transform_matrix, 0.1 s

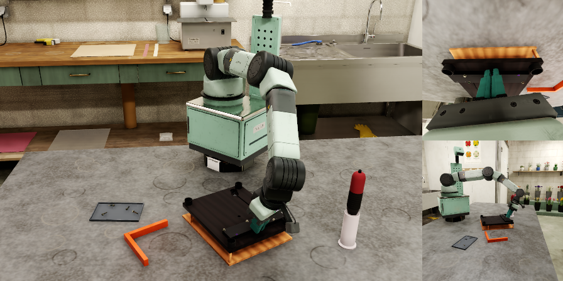R 373 375 74, -18 -39 -90, 97 -22 -10, 6. Camera 1141 840 712, -71 -58 -40, -63 78 0
matrix: 0.153 0.971 -0.184 0.373 0.893 -0.215 -0.394 0.375 -0.422 -0.104 -0.900 0.074; gripper: 0.006

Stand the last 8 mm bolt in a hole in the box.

matrix: 0.155 0.972 -0.178 0.374 0.897 -0.214 -0.387 0.375 -0.414 -0.100 -0.905 0.074; gripper: 0.000
